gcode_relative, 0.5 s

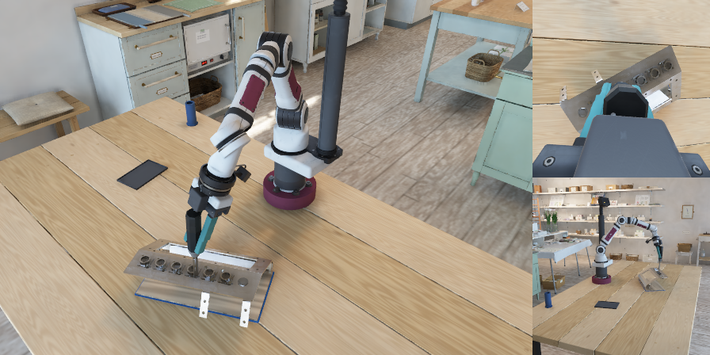R 485 148 235, 32 -17 -93, -8 -98 16, 28. Camera 838 678 850, -59 -55 -59, -68 73 0

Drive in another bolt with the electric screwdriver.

G91 G1 X-2.2 Y-10.7 Z0.3 A4.0 B-0.8 C0.0 S0.0
